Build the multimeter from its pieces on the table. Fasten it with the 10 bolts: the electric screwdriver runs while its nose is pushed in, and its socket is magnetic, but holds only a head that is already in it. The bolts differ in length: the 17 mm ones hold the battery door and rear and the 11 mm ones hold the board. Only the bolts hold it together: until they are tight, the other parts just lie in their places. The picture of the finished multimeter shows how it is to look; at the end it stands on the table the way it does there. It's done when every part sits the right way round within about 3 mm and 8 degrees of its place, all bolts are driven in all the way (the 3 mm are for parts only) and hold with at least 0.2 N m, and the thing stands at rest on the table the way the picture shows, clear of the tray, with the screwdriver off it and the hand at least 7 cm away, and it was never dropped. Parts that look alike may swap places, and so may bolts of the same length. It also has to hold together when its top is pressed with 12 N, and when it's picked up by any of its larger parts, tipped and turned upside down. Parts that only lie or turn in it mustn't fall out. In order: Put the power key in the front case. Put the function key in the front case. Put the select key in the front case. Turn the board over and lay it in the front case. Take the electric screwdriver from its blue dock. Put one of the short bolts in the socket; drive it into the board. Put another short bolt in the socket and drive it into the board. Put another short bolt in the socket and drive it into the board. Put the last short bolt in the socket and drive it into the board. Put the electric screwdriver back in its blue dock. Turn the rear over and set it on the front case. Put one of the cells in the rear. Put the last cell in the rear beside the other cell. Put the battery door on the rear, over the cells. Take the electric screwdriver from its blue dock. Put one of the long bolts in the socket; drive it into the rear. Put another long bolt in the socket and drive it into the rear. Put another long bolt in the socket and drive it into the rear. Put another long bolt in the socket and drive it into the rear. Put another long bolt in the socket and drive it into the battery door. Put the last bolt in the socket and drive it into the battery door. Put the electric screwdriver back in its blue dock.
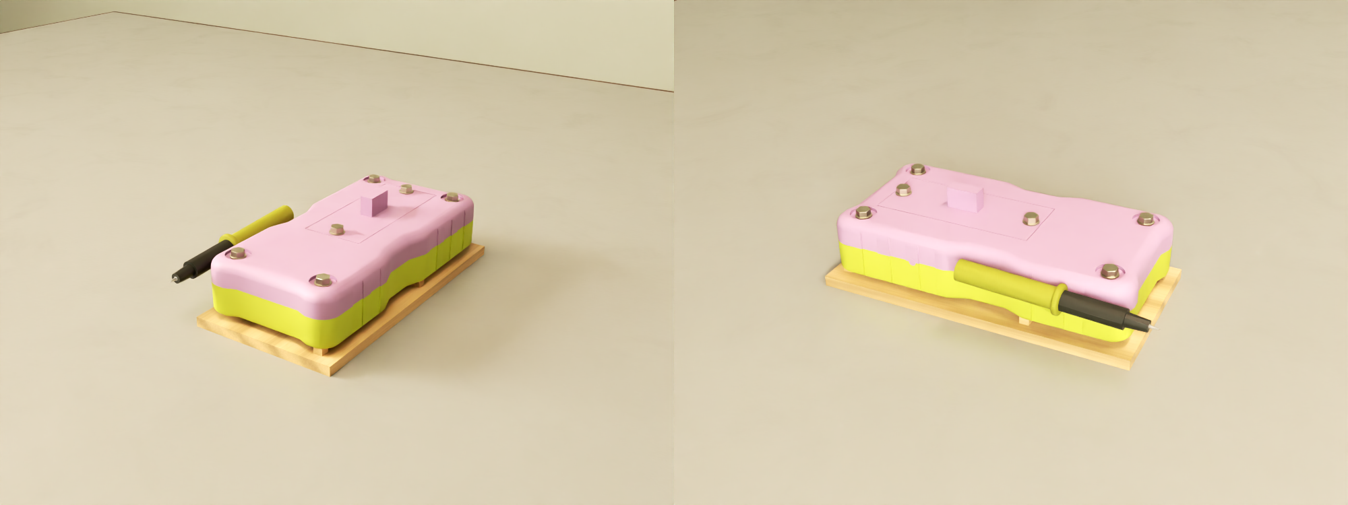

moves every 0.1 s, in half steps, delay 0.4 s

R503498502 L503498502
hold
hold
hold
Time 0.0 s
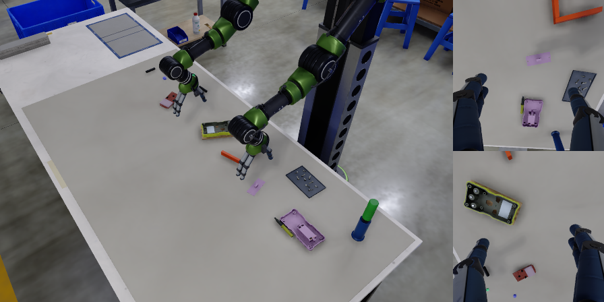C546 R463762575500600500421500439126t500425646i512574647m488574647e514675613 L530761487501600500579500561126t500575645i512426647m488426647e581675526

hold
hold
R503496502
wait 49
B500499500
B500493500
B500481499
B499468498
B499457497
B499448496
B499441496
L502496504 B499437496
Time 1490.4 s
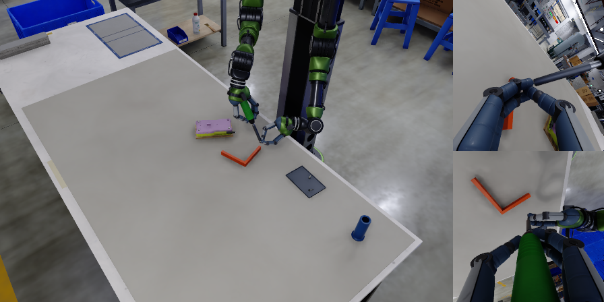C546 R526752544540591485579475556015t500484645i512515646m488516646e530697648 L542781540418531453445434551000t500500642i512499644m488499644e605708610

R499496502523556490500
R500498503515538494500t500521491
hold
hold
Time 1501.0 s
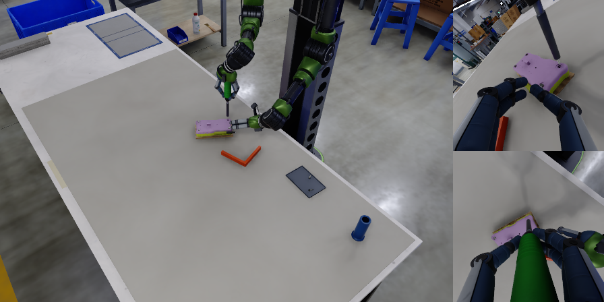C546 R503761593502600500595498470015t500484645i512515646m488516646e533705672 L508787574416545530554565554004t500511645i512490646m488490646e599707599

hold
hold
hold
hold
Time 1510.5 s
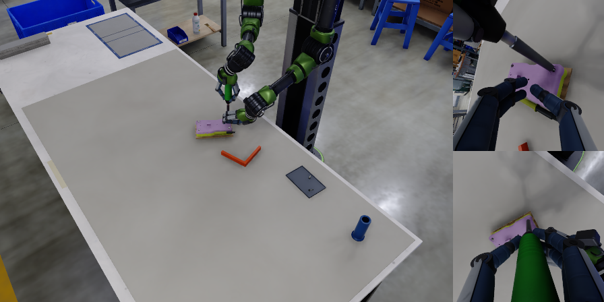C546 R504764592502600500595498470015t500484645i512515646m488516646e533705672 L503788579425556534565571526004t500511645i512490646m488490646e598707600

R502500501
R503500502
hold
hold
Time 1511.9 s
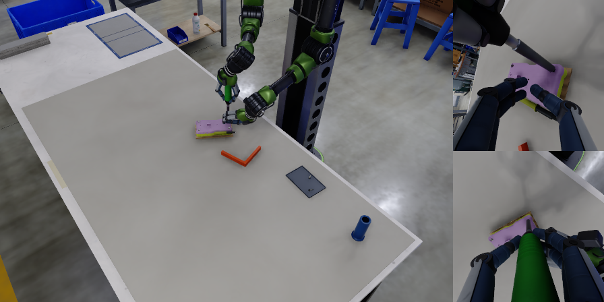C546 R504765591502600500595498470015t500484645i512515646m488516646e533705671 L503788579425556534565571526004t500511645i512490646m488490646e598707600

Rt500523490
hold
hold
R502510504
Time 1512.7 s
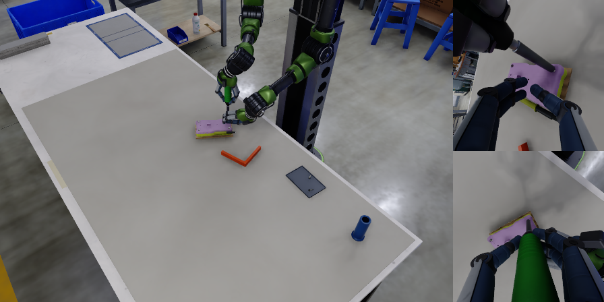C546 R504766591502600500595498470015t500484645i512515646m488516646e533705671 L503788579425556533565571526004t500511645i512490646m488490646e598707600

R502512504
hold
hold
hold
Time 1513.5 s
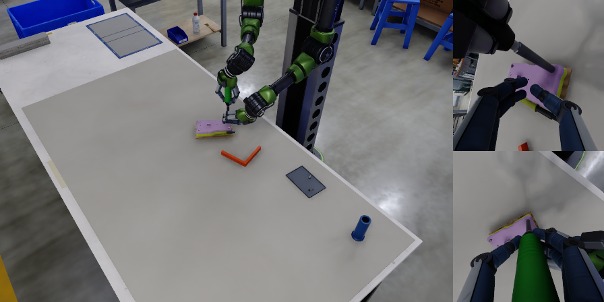C546 R504767591502600500595498470015t500484645i512515646m488516646e533705671 L503788579425556533565571526004t500511645i512490646m488490646e598707600

R502510504
hold
R502512504
hold
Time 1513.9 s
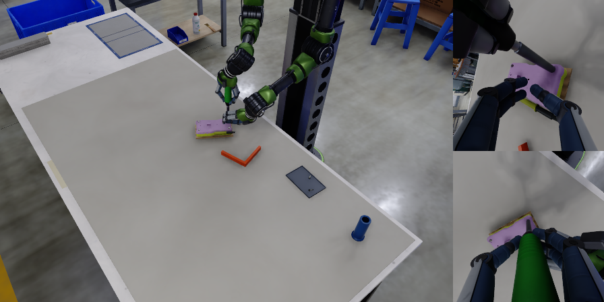C546 R504767591502600500595498470015t500484645i512515646m488516646e533705671 L503788579425556533565571526004t500511645i512490646m488490646e598707600

hold
hold
hold
hold
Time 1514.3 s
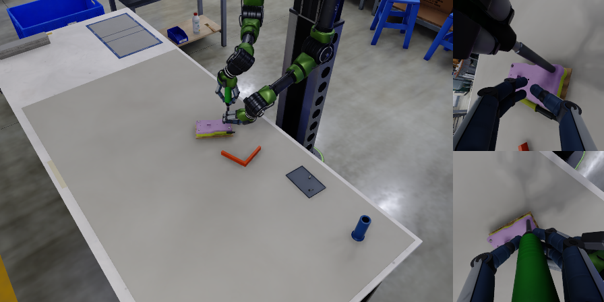C546 R504767591502600500595498470015t500484645i512515646m488516646e533705671 L503788579425556533565571526004t500511645i512490646m488490646e598707600

hold
hold
hold
R502510504
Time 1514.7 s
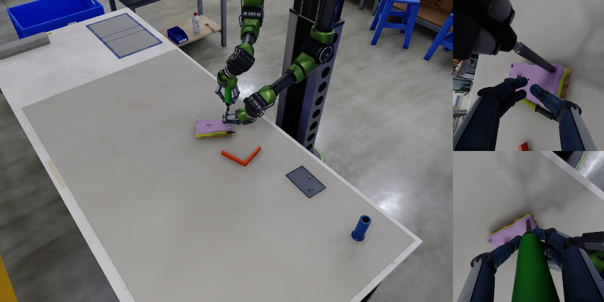C546 R504767591502600500595498470015t500484645i512515646m488516646e533705671 L503788579425556533565571526004t500511645i512490646m488490646e598707600

hold
R502510504
hold
R500512503
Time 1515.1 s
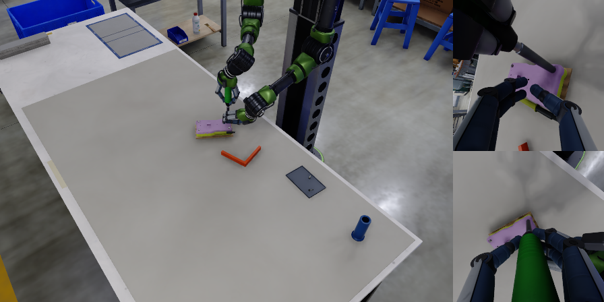C546 R504767591502600500595498470015t500484645i512515646m488516646e533705671 L503788579425556533565571526004t500511645i512490646m488490646e598707600

hold
hold
R502510504
hold
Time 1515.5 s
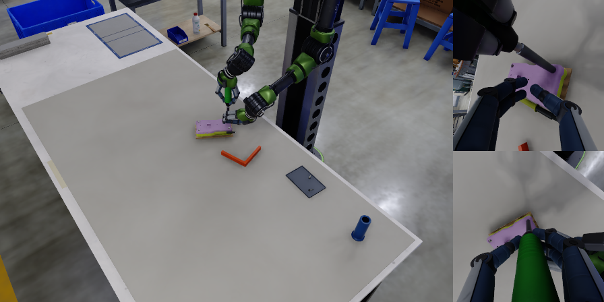C546 R504767591502600500595498470015t500484645i512515646m488516646e533705671 L503788579425556533565571526004t500511645i512490646m488490646e598707600

R502510504
hold
hold
R502510504
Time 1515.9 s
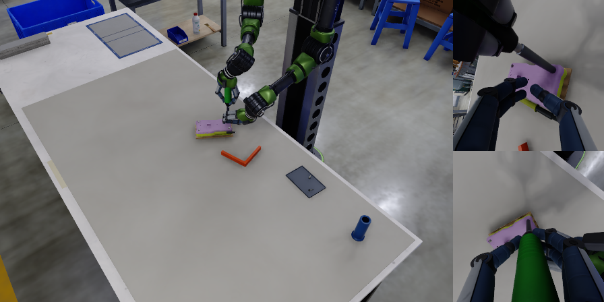C546 R504768591502600500595498470015t500484645i512515646m488516646e533705671 L503788579425556533565571526004t500511645i512490646m488490646e598707600

hold
hold
hold
R503512502t500523489
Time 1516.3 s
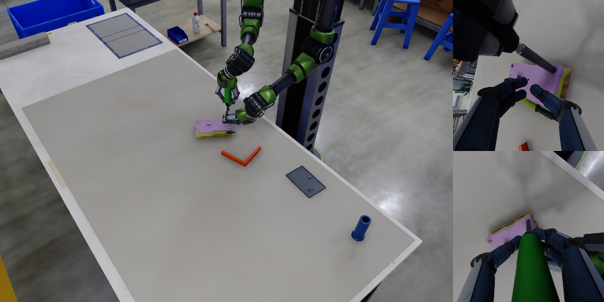C546 R504768591502600500595498470015t500484645i512514646m488516646e533705671 L503788579425556533565571526004t500511645i512490646m488490646e598707600

hold
R502510504
Rm500477489
hold
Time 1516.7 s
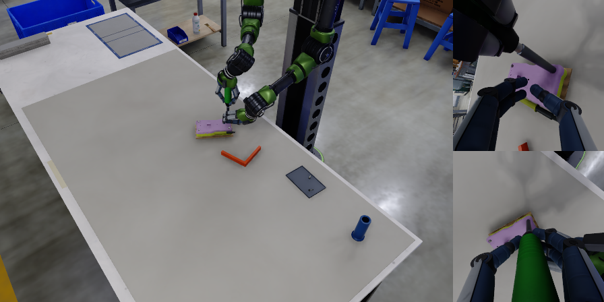C546 R504768591502600500595498470015t500484645i512515646m488516646e533705671 L503788579425556533565571526004t500511645i512490646m488490646e598707600

hold
hold
hold
hold
hold
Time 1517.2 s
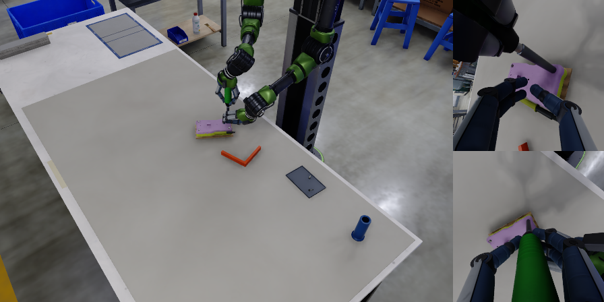C546 R504768591502600500595498470015t500484645i512515646m488516646e533705671 L503788579425556533565571526004t500511645i512490646m488490646e598707600

hold
hold
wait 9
Rt500524489
hold
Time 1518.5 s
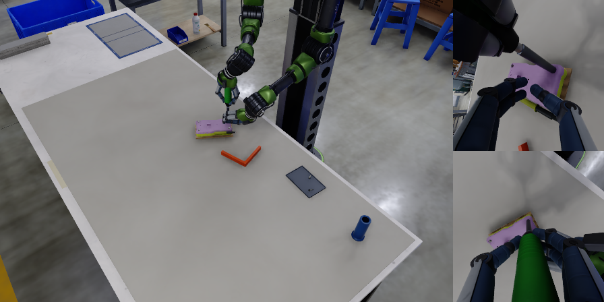C546 R504768591502600500595498470015t500484645i512515646m488516646e533705671 L503788579425556533565571526004t500511645i512490646m488490646e598707600

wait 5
Rt500523489
hold
Rt500521491i500486495m500479491
R502506504t500518492i500489496m500481492
R500504503t500515494i500491497m500483493
Rt500514495i500493498m500485494
Rt500512496m500486495
Ri500494498
Rt500511496m500487495
Ri500495498
Rt500510497
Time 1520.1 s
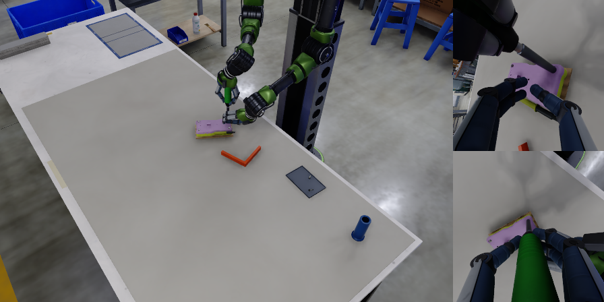C546 R504768591502600500595498470016t500483645i512515646m488516646e533705671 L503788579425556533565571526004t500511645i512490646m488490646e598707600

Ri500495499m500488496
L500502503
L499508504
L498510503
Rt500509497 L498512503499500502500
L499512502
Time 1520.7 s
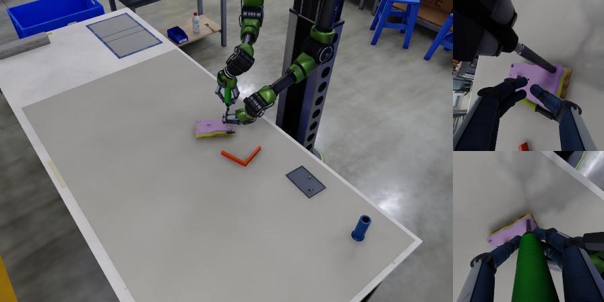C546 R504768591502600500595498470016t500483645i512516646m488517646e533705671 L503788579425556533565571526004t500511645i512490646m488490646e598707600

L499510502
L499510502
L499508502
L499508502
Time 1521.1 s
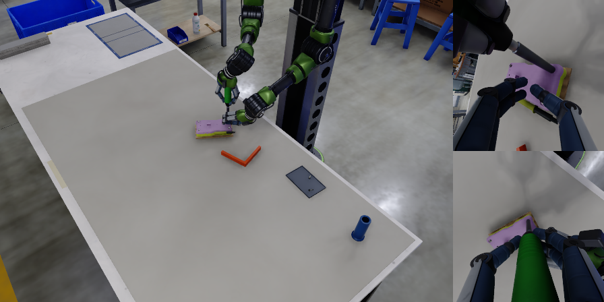C546 R504768591502600500595498470016t500483645i512516646m488517646e533705671 L503790580424556533565572526004t500511645i512490646m488490646e597707600

L500506500
hold
L500504500
L500506500
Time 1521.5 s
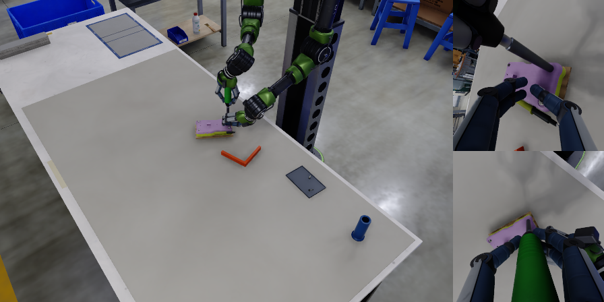C546 R504768591502600500595498470016t500483645i512515646m488517646e533705671 L502791579424556533564572526004t500511645i512490646m488490646e596707599

hold
R500498500 L500500500t500502501
Lt500503502
Lt500504502
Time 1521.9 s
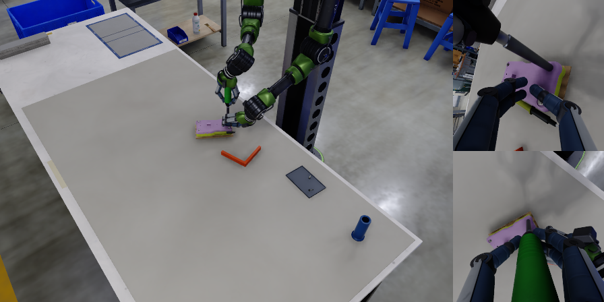C546 R504767591502600500595498470016t500483645i512515646m488517646e533705671 L502792579424556533564572526003t500509645i512490646m488490646e595707598

hold
L500500503t500504501
hold
Lt500504501
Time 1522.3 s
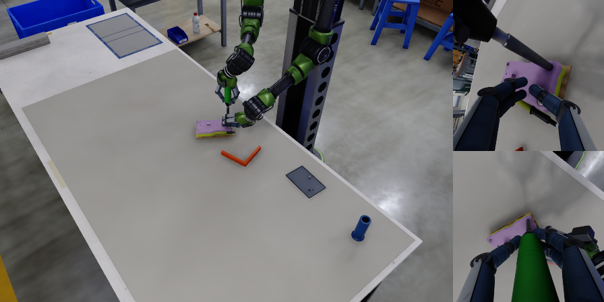C546 R504767591502600500595498470016t500483645i512516646m488517646e533705670 L502792579424556533565572526002t500509645i512490646m488490646e595707598

hold
R500500503 L500502503t500505502
R500498503 L502506501
R500494503
R502490501t500510497
R502484501 Lt500507502
R502480501
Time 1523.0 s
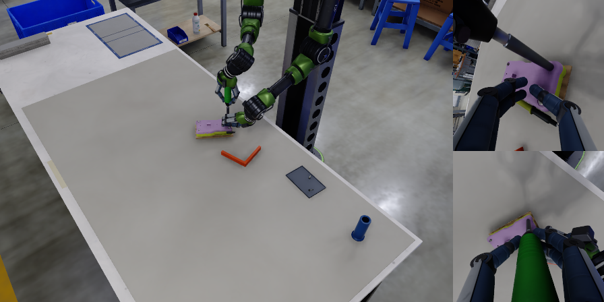C546 R504767591502600500595498470016t500483645i512516646m488517646e533705670 L502792579424556533564572526002t500509645i512490646m488490646e595707598

R503478502 L500504503t500508503
R502480504
R503476502 L503498502t500509503
R502474501 L503494502t500509503
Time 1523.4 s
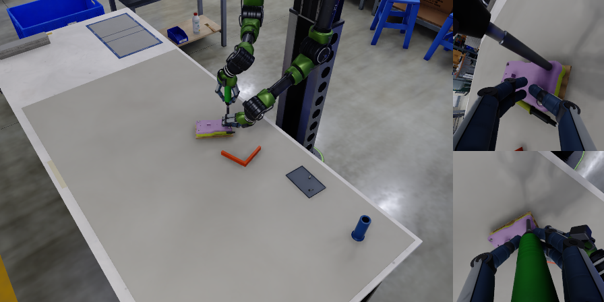C546 R504765591502600500595498470016t500483646i512516646m488517646e533705671 L502792579424556533564572526002t500509644i512490646m488490646e595707598

R500476500 L503484502t500509503
R500482500 L502476504
L502478504
Rm500489496 L500484503t500498499
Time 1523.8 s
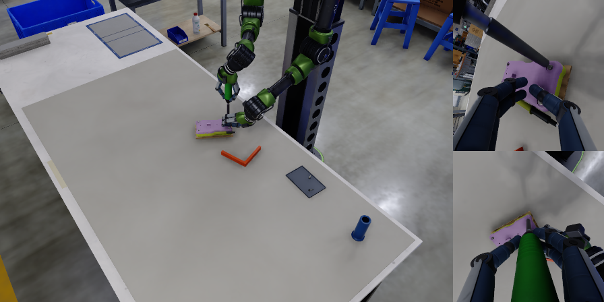C546 R504761591502600500595498470016t500483646i512516646m488517646e533705671 L502792579424556533564572526004t500511645i512490646m488490646e596707599

Lt500494498
R502498501 Lt500494498
hold
hold
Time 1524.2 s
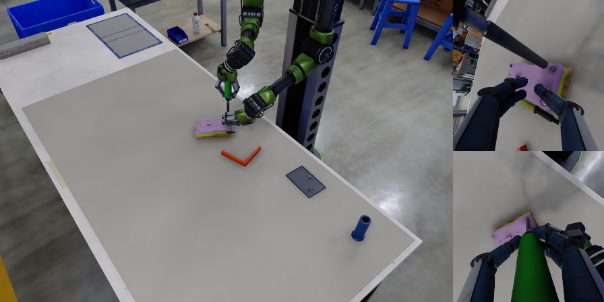C546 R504759591502600500595498470016t500483646i512516646m488517646e533705671 L502789579424556533565572526011t500517648i512490646m488490646e597707600

hold
Ri500495498
hold
hold
hold
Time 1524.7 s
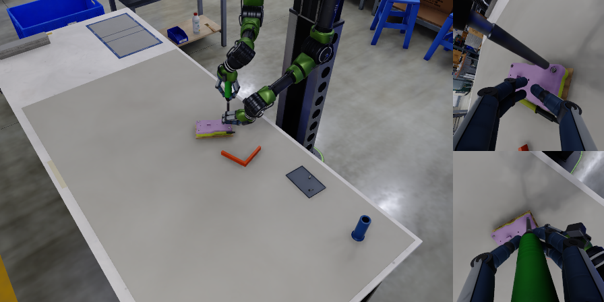C546 R504759591502600500595498470016t500483646i512516646m488517646e533705671 L502788579424556533565572526005t500512646i512490646m488490646e597707600

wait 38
L502494501500498500500
L506488499501494498500t500501500i500499500m500499500
L519484492504482495500i500498500m500498500
L536486480506468489500
R502494497498498499500 L553490468508450486500t500501500
R505492487497498498500 L565496459511438483500
R515486468495494493500 L570498456513430480500
R525482449491490488500 L573500453515428481500
